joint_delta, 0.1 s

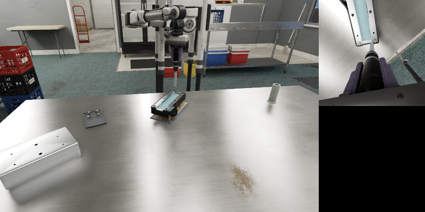R joints 86 94 -78 128 100 -97 -105, 584 -135 257, 0 0 -100, -52 -85 0, 31. Torso joints 682. Base. Camera 1597 -342 520, -88 10 -47, 12 99 -1

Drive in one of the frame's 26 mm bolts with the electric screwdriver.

R515488484501480503484469
